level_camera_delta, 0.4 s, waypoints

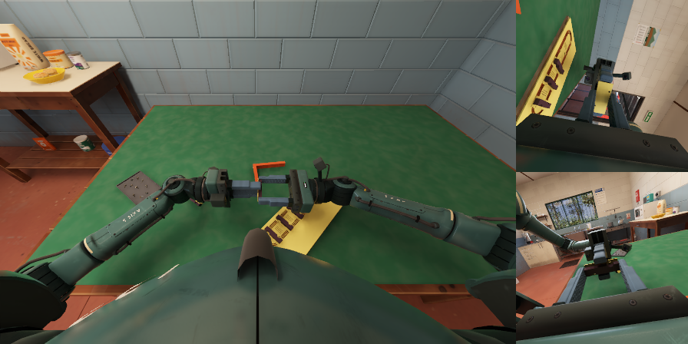R 14 371 272, -100 -1 1, 1 0 100, 59. L -4 371 272, 100 0 0, 0 -100 0, 22. Base. Head 0 48. Camera 516, 0 74 67, 100 0 0

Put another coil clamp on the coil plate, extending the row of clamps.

R500500500500500500489 L500500500500500500521 B500500500 E499500
